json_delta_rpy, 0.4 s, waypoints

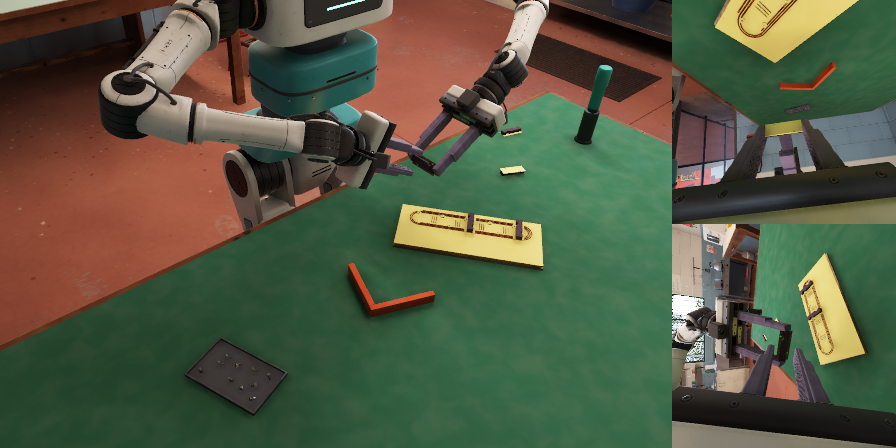R 398 -41 213, -1 86 -50, 0 -50 -86, 32. L 400 5 195, 0 -86 -51, 100 0 0, 58. Base. Camera 1063 -785 854, -59 50 -63, 63 77 1

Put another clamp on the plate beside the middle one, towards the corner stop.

{"right": {"position": {"x": 3.0, "y": 28.5, "z": -17.4}, "rotation": {"roll": -0.3, "pitch": -0.5, "yaw": -0.9}}, "left": {"position": {"x": -0.1, "y": 0.0, "z": 0.0}, "grip": 0.38}}
